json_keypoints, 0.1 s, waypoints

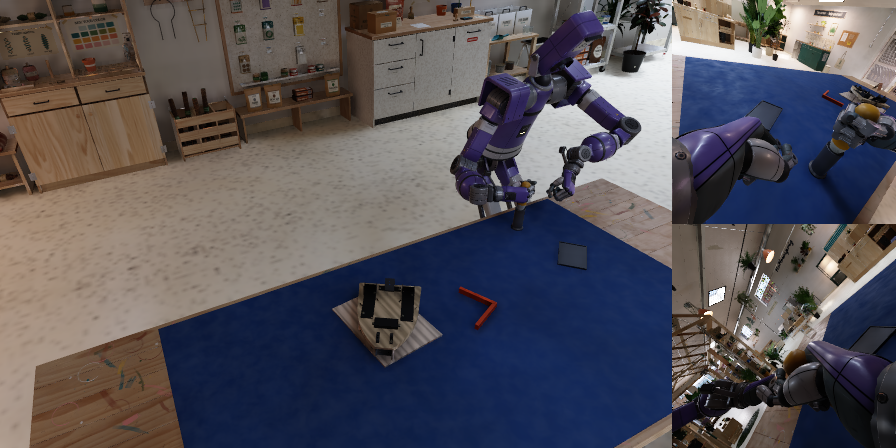R 363 -260 167, -18 98 -6, 98 19 5, 0, tips 36 63 103, 20 36 70, 6 34 70, -9 32 64. L 388 -190 99, -33 -65 -68, -94 32 15, 0, tips 35 -65 102, 21 -42 64, 5 -40 64, -10 -38 58. Base. Camera 1526 -1659 1104, -76 35 -54, 45 89 -5
{"right": {"points": [385.2, -378.2, 173.7, 353.5, -262.3, 166.1, 373.1, -258.6, 167.2], "thumb": [35.7, 63.2, 102.7], "index": [19.6, 35.5, 70.0], "middle": [5.7, 34.4, 69.6], "ring": [-9.3, 31.8, 63.9]}, "left": {"points": [427.9, -111.7, 181.4, 378.8, -186.6, 100.8, 397.5, -193.0, 97.9], "thumb": [34.7, -64.7, 102.2], "index": [21.0, -42.3, 63.8], "middle": [5.2, -40.0, 63.9], "ring": [-10.3, -38.1, 58.3]}, "base": [0.0, 0.0, 0.000]}

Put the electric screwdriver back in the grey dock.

{"right": {"points": [381.0, -379.0, 171.7, 353.0, -262.2, 164.5, 372.7, -259.1, 165.1], "thumb": [34.4, 66.0, 101.5], "index": [20.7, 44.3, 57.8], "middle": [4.9, 44.4, 60.4], "ring": [-9.9, 40.9, 52.8]}, "left": {"points": [428.3, -111.1, 181.7, 379.4, -186.3, 101.3, 398.1, -192.6, 98.4], "thumb": [34.6, -65.3, 101.9], "index": [21.1, -42.1, 64.6], "middle": [5.3, -40.4, 64.0], "ring": [-10.4, -38.2, 59.1]}, "base": [0.0, 0.2, 0.000]}
